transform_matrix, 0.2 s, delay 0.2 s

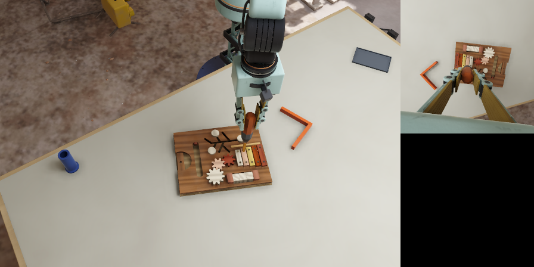R 644 -484 217, 2 -1 -100, -45 -89 0, 33. Base. Camera 1098 -937 1103, -47 29 -83, 54 84 -1
matrix: 0.892 -0.451 0.018 0.644 -0.451 -0.892 -0.007 -0.484 0.019 -0.002 -1.000 0.217; gripper: 0.033
base: 0.000 0.000 0.000

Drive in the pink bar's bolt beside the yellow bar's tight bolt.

matrix: 0.888 -0.459 0.015 0.643 -0.459 -0.888 -0.005 -0.483 0.016 -0.002 -1.000 0.213; gripper: 0.000
